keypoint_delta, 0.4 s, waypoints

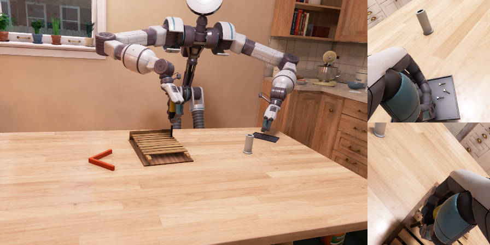R -27 400 1405, -12 99 6, 58 12 -80, 19, tips 22 39 153, 34 77 154, 9 80 153. L 510 509 1627, -17 98 5, 24 0 97, 0, tips 24 -50 133, 28 -65 135, 9 -55 88. Base. Camera 539, 2 29 96, 100 -8 0

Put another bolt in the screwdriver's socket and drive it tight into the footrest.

R501499501508502487491498511t502523492i498491497m500485493 L498502503502500502498500494t500502500i499497500m500500502
